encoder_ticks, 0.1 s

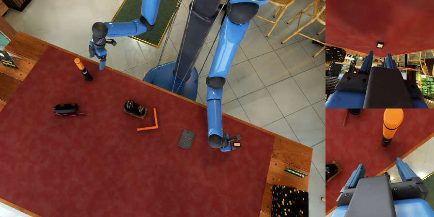R joints 13 4 117 0 -100 -1, 507 -307 179, 36 -8 -93, -21 -98 1, 92. L joints 37 20 68 -45 -91 -85, 358 622 71, -46 53 -71, -76 -65 0, 39. Torso joints 706. Base. Camera 774 319 1154, -28 -14 -95, -62 78 7
2194,2097,3381,2051,914,2040,92,2466,2273,2821,1536,1015,1079,39,706,0,0,2048

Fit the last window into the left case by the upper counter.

2202,2099,3375,2058,917,2034,92,2460,2269,2831,1533,1008,1079,39,706,-1,18,2071
